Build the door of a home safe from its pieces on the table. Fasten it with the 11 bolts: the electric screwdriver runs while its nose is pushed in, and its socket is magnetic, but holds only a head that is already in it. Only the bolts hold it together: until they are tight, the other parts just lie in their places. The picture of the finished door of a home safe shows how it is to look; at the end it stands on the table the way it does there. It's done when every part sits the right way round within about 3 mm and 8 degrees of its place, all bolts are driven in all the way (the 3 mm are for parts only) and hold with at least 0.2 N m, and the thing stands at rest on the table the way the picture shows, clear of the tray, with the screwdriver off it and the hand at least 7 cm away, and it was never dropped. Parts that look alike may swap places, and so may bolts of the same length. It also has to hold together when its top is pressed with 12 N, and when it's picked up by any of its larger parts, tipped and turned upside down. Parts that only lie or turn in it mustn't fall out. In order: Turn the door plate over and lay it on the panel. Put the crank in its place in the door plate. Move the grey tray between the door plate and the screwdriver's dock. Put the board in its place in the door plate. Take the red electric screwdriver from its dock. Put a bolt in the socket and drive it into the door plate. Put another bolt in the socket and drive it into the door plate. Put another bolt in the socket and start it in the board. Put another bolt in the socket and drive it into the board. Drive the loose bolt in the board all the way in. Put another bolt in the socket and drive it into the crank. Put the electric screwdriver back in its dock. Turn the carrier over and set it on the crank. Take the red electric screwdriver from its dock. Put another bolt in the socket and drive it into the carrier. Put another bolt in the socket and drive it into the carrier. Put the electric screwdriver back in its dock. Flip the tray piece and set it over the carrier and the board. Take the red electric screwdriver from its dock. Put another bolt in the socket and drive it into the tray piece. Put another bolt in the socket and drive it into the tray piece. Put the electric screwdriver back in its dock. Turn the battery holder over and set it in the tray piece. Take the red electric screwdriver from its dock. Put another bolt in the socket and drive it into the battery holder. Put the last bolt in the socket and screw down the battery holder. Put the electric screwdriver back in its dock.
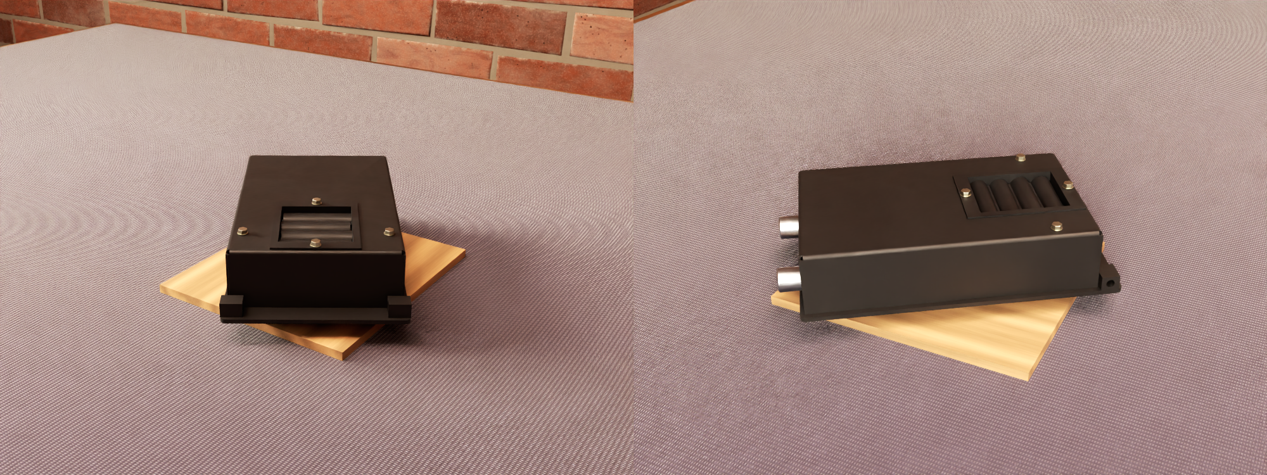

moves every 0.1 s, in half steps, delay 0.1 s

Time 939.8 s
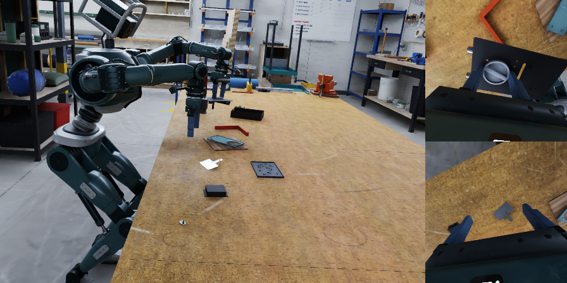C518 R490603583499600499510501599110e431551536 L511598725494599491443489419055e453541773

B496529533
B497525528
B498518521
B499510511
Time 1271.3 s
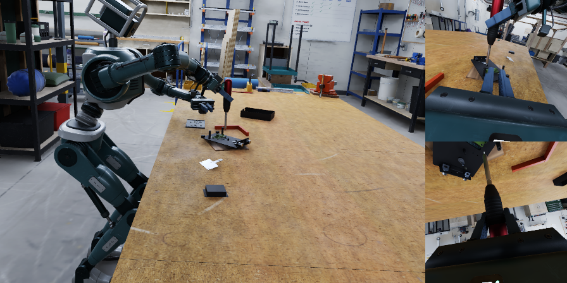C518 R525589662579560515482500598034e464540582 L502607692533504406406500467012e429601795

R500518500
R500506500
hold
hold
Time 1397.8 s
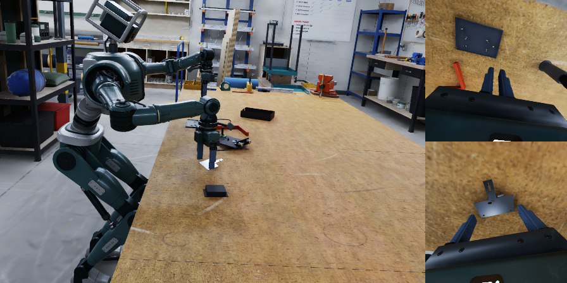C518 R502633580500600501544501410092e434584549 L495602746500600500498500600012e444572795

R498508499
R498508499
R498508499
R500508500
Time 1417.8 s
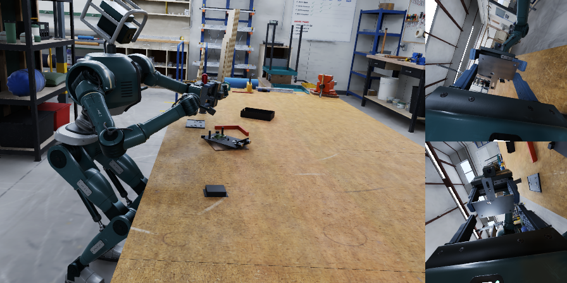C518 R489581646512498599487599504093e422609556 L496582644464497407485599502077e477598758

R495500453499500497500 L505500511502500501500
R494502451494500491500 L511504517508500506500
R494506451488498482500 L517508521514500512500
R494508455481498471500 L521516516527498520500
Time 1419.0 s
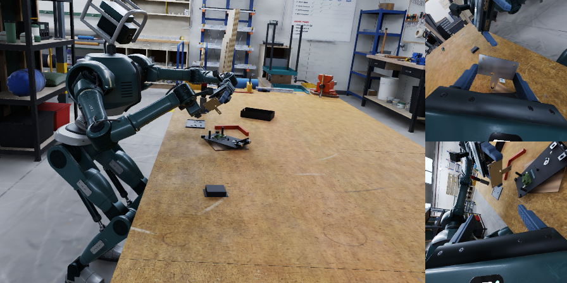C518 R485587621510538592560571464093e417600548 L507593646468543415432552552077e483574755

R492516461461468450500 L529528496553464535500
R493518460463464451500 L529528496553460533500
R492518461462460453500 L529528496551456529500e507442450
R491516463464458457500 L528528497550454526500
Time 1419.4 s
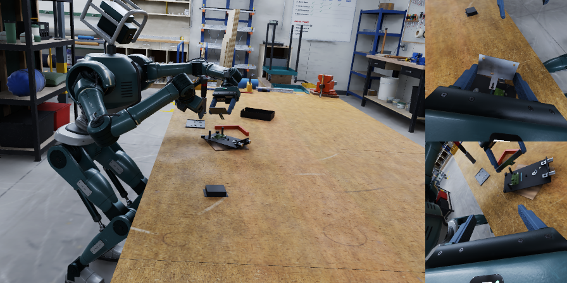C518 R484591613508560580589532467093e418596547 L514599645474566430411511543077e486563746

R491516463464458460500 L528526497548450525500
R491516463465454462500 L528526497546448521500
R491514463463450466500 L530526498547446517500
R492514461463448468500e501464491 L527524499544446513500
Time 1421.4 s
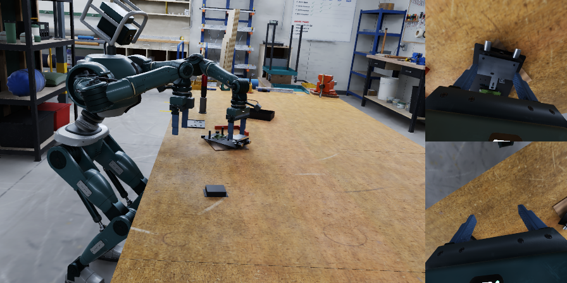C518 R477602579499600500524500597093e415568541 L533623644501600500439500421077e484555700

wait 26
L497504501499502502500
L497508501497504501500
L499512502
L500510500
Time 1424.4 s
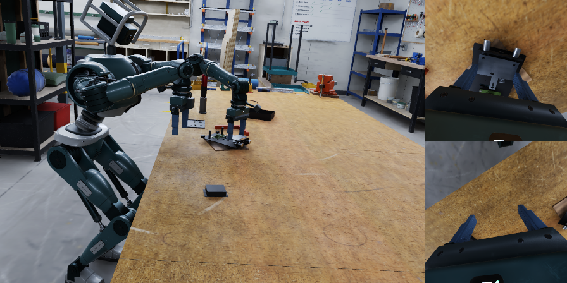C518 R477602579499600500524500597093e415568541 L532624644501600499438499422077e485556701

L501510498
L501508498
L500508500
L500506500
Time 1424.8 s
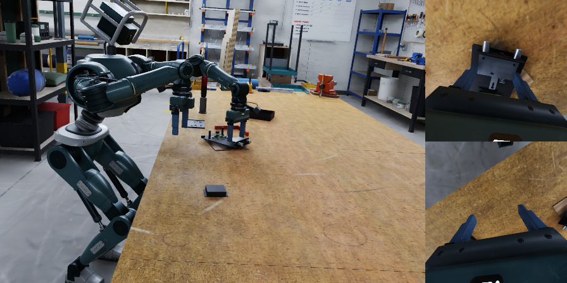C518 R477602579499600500524500597093e415568541 L533626644501600499438499422077e485557701

L500506500
L500508500
L500500500
hold
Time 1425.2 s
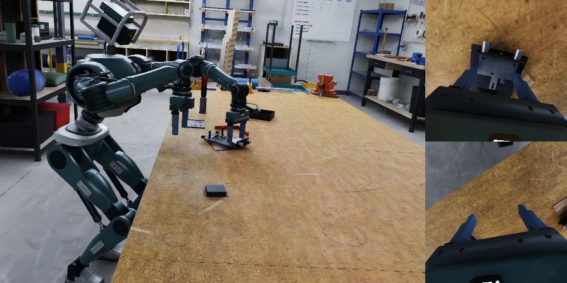C518 R477602579499600500524500597093e415568541 L532627644501600499438499422077e485557701

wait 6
L500502500
hold
L500504500
L501504503
L500504500
hold
hold
L502504501
L503504499
hold
hold
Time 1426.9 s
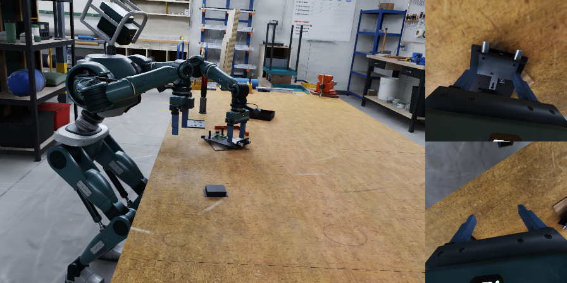C518 R477602579499600500524500597093e415568541 L533627643500600499438499422077e485557700

L503502499
hold
L504504498
hold
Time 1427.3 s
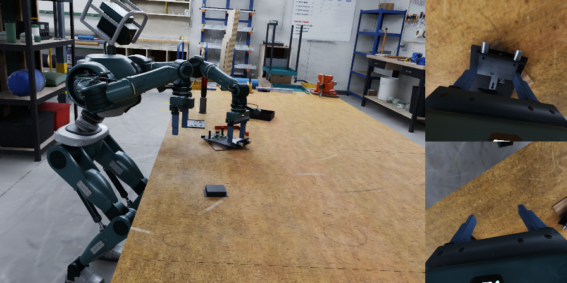C518 R477602579499600500524500597093e415568541 L533627643500600499438499422077e485558700

hold
hold
L504502498
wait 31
L504502498499500497515
hold
hold
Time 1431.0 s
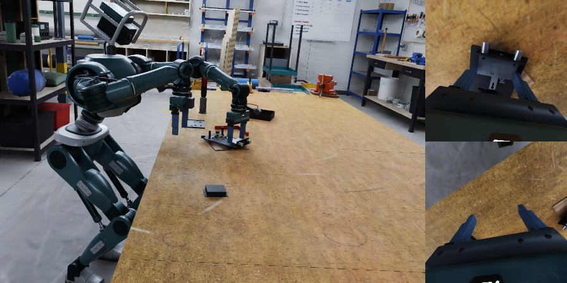C518 R477602579499600500524500597093e415568541 L533627643500600499438499422079e485558700

hold
hold
hold
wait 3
L500492500
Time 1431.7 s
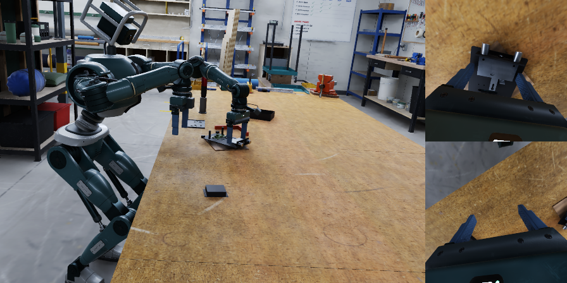C518 R477602579499600500524500597093e415568541 L533628643501600499438500422092e485558700

L499482502
L499466502
L498452499
L498454499
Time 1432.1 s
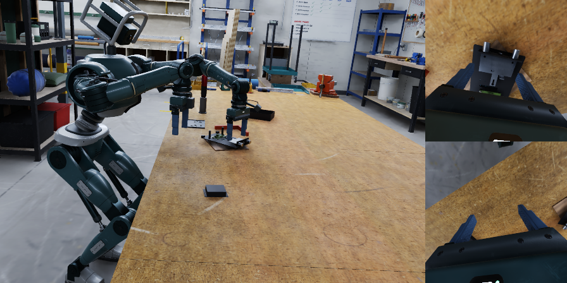C518 R477602579499600500524500597093e415568541 L533622643501600499438500422092e485556700

L500468500
L502484501
hold
hold
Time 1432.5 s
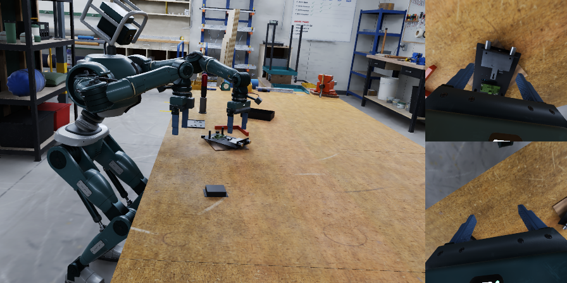C518 R477602579499600500524500597093e415568541 L533616643501600499438500422092e484553700

hold
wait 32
R507498504499500497500 L498498503500506500500
R514494512499498494492 L498498511500512500500
R527486525499498490500 L494494523500526500500
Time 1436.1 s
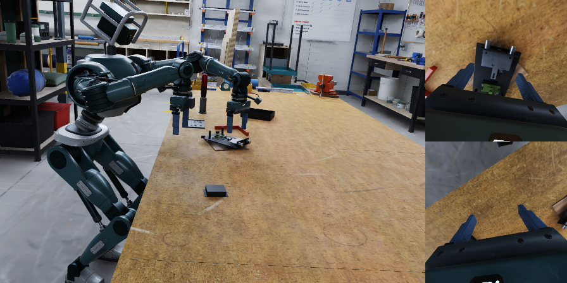C518 R478602580501600499524500597090e416567542 L533616644501600499434500424092e484552702

R541480539499498483500 L490492534500540500500
R556474556497496476492 L483490547500556500500
R567470569497494472500 L478486558500568500500
R572466572497494469494 L477484564500572500500
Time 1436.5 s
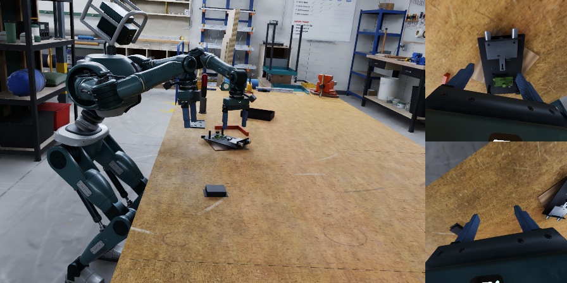C518 R490596592518598498521498598077e425565547 L529614654501600499410500456092e485547715

R572464572497494469500 L478486562502572501500
R571466571497494469500 L479488560502570501500e495484566
R572468569497494469500 L480488559500570500500
R570468568496496471500 L481488562500572500500
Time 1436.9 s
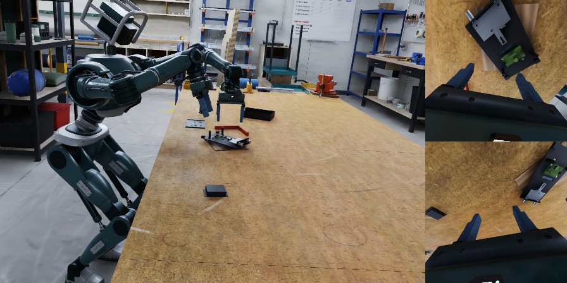C518 R506589607540592497516497599071e436562555 L524611668501600499400501509092e484544731

R567468569496496471500 L480486563502574501500
R567468569496494471500 L480486563502574501500
R567468569494494470500 L481486562502572501500
R569466573495496468500 L480486559502572501500e480500559
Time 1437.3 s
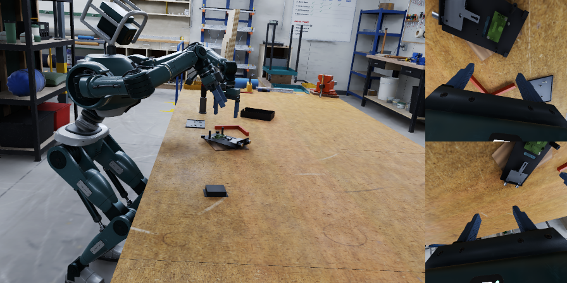C518 R519583621556583495512497599071e444560564 L520608680500600499416501554092e482544742

R571462574495496468500 L479486560502570501500
R562466565494496470500 L479486560500570500500
R553472554495496475500 L479486560500570500500
R538480537495496482500 L480486559502568501500e475506553
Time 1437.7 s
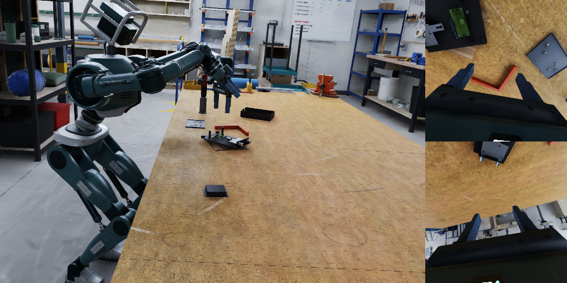C518 R534575637575566494508499600071e453556579 L515605695500600499462501593092e476546759

R523486523498498489500 L480486559502568501500
R513492513500500493500 L481486554502566501500
L480488549502560501500
L485492538502546501500
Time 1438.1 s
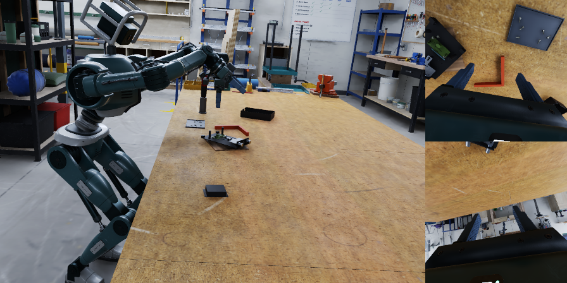C518 R538573641578562494507500600071e454556582 L512602705500600500505500600092e472547767

L491496525500528500500
L495498511500514500500
hold
L500500500
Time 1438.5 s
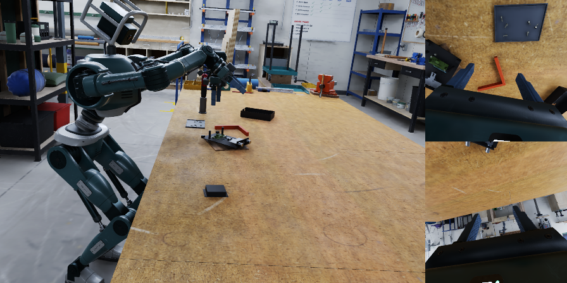C518 R538573641578562494507500600071e454556582 L510601710500600500524500597092e468550773

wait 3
B500500501
B500500511
B500500529
B500501545
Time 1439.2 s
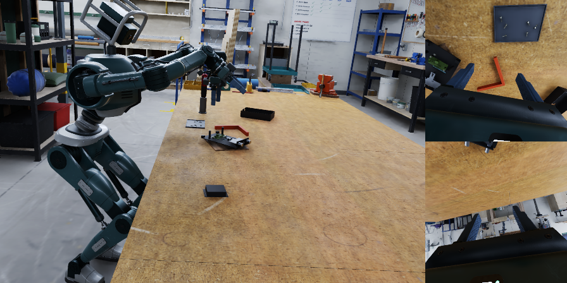C518 R538573644578562496505500600071e458556585 L509601713500600500522500598092e464550776

B500501550
B500501545
B500501530
B500500515
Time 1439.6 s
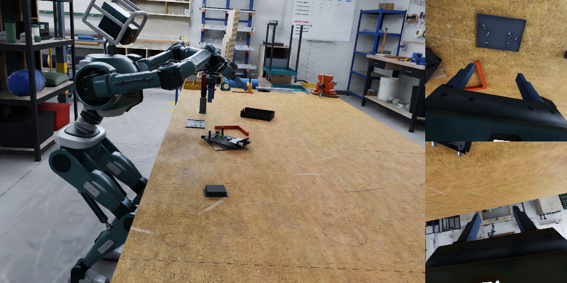C518 R541573666578562507491500600071e468556595 L502601730500600500508500600092e450550785

B500500515
B500500530
B500501546
B500501550
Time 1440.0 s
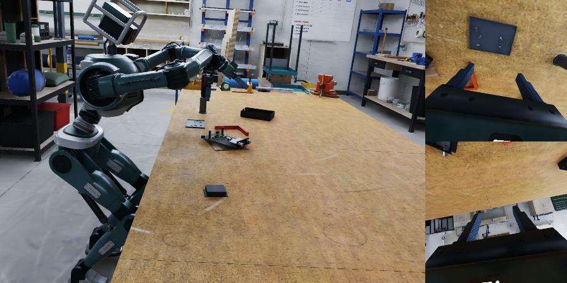C518 R541573674578562511486500599071e472556599 L499601736500600500502500600092e445550788

B500501544
B500501527
B500500513
B500500517
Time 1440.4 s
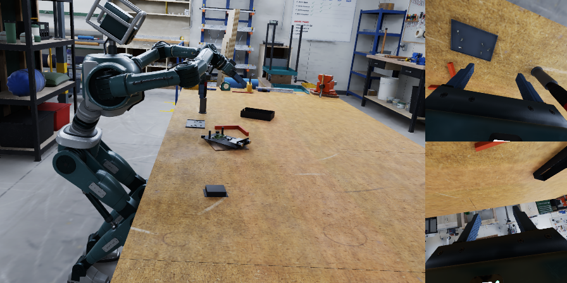C518 R539573694576562521474500596071e480556611 L490601750500600500490500599092e429550795

B500500533
B500501547
B500501551
B500501542
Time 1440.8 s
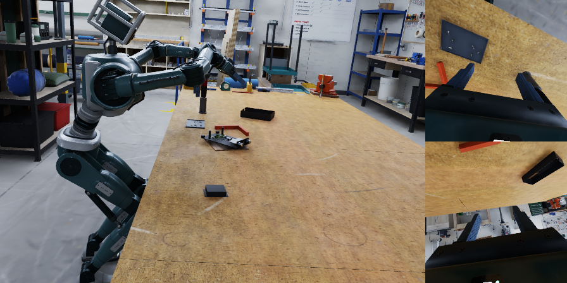C518 R536573711573562529463500593071e487556624 L480601761500600500479500598092e413550800

B500501525
B500500513
B500500518
B500500535
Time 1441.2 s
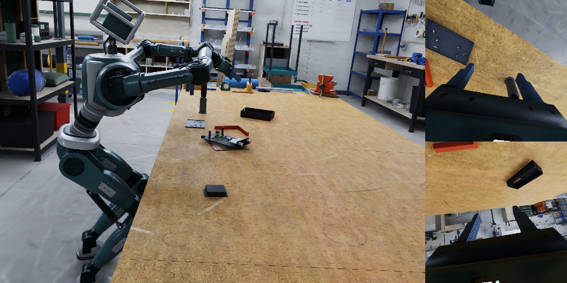C518 R533573722571562534456500590071e490556631 L473601768500600500472500596092e405550801

B501501548
B501501550
B500501541
B500500525
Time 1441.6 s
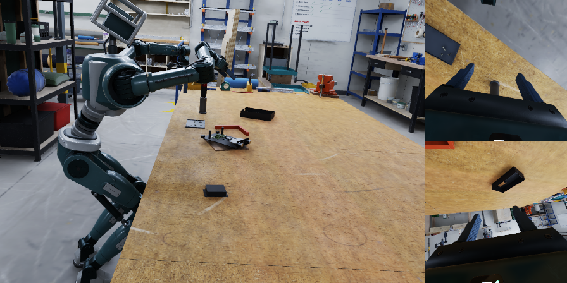C518 R525573742565562544444500583071e495556646 L460601780500600500459500591092e387550803

B500500513
B500500519
B500501536
B500501549
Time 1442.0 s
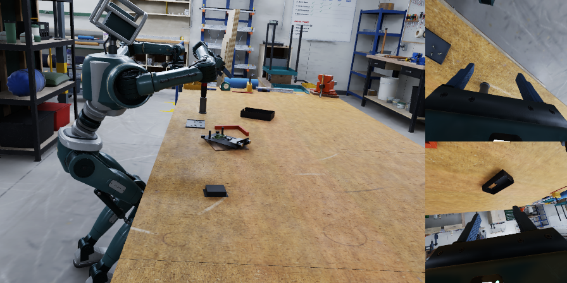C518 R520573751562562548439500579071e497556654 L453601784500600500453500588092e377550803

B501501550
B501500542
B500500525
B500500513
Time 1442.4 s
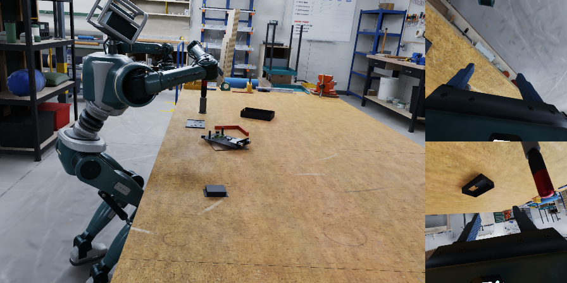C518 R508573769555562556429500570071e498556668 L437601793500600500441500581092e361550801

B500500518
B500501535
B501501548
B501501550
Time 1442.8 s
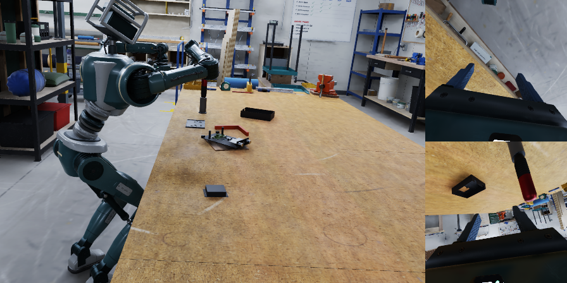C518 R502573776552562559425500566071e499556674 L430601795500600500437500577092e355550800

B500500541
B500500523
hold
hold
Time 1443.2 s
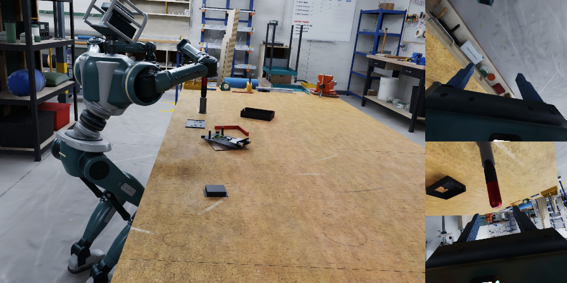C518 R488573789544562565417500556071e498556688 L414601800500600500428500569092e340550795

hold
hold
hold
hold
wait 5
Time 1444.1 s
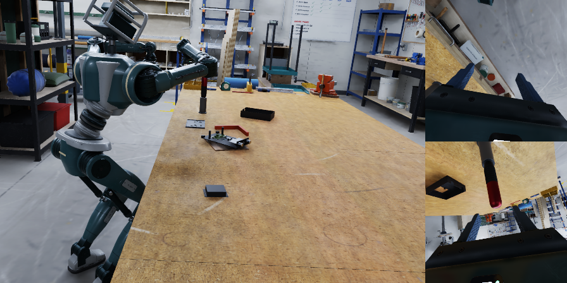C518 R489573789544562565417500556071e498556688 L415601800500600500428500569092e340550795

R500502500
R500510500
R500522500
R500536500
R498546499
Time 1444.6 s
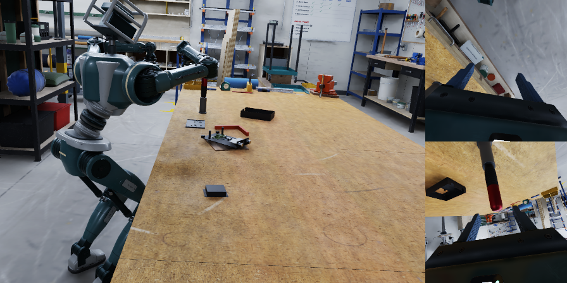C518 R489576789544562565418500557071e498557688 L415601800500600500428500569092e340550795

R498550499
R498546499
R500532500
R500518500
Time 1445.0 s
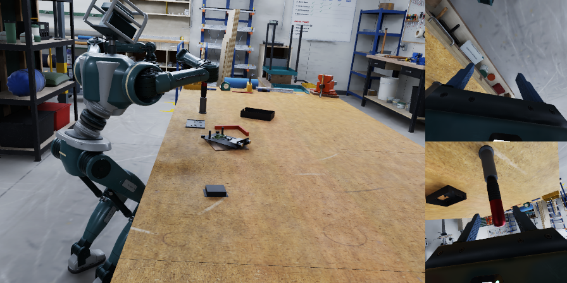C518 R489587789544562565417500556071e500562687 L415601800500600500428500569092e340550795

R500510500
hold
hold
hold
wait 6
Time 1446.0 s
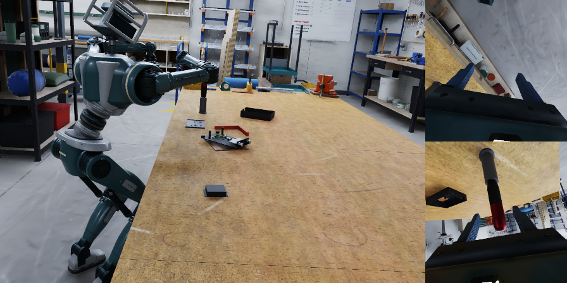C518 R489588789544562565417500556071e500563687 L415601800500600500428500569092e340550795

R501504503
R504510505498500499500
R506518509
R509524516500500500492
R513532521
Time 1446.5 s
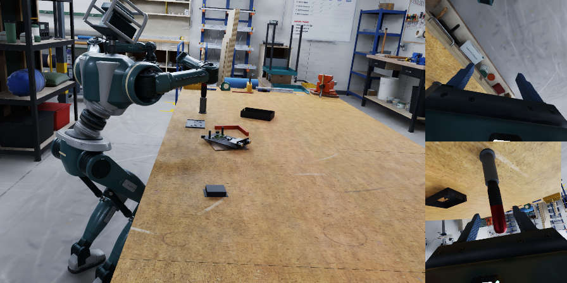C518 R490590790545562564418501557071e499564688 L415601800500600500428500569092e340550795

R516534523
R515530524500500500492
R513524523
R511520519
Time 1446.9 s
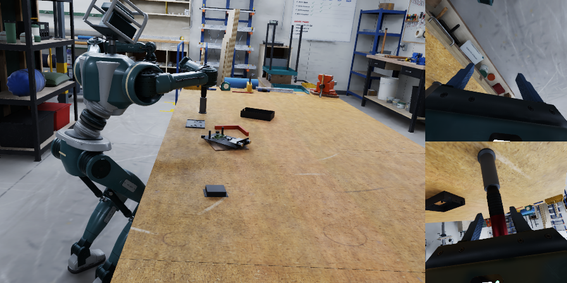C518 R493597795545562564418501557054e498567690 L415601800500600500428500569092e340550795

R511516517
R508512513
R504508508
R503502502501500498503
